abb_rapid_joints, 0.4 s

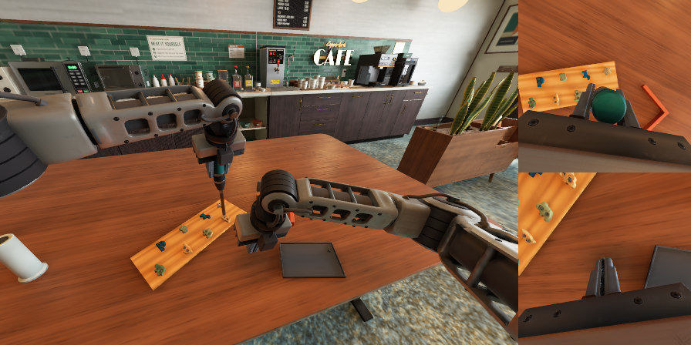R joints 68 33 -74 115 -116 87 68, 419 -52 44, 23 20 -95, 19 -97 -16, 2. L joints 105 6 -95 69 -100 89 -97, 570 17 184, 39 14 -91, 34 -94 0, 32. Torso joints 293. Base. Head -10 31. Camera 129 -16 430, 85 -15 -51, -18 -98 0
T_ROB_R: MoveAbsJ [67.6,32.8,-73.6,115.1,-116.1,87.0,67.5], vmax, fine, tool0;
T_ROB_R: g_MoveTo 2.4;
T_ROB_L: MoveAbsJ [104.5,6.2,-95.3,69.4,-99.7,88.7,-97.2], vmax, fine, tool0;
T_ROB_L: g_MoveTo 32.4;
Set_torso [293.1];
Set_base [0.0,0.0,0.0];
Set_head [-10.4,30.5];

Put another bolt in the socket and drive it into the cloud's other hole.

T_ROB_R: MoveAbsJ [67.9,22.9,-77.1,106.6,-129.4,74.2,55.3], vmax, fine, tool0;
T_ROB_R: g_MoveTo 4.9;
T_ROB_L: MoveAbsJ [104.6,6.2,-95.2,69.5,-99.7,88.8,-97.1], vmax, fine, tool0;
T_ROB_L: g_MoveTo 22.5;
Set_base [0.1,0.1,0.0];
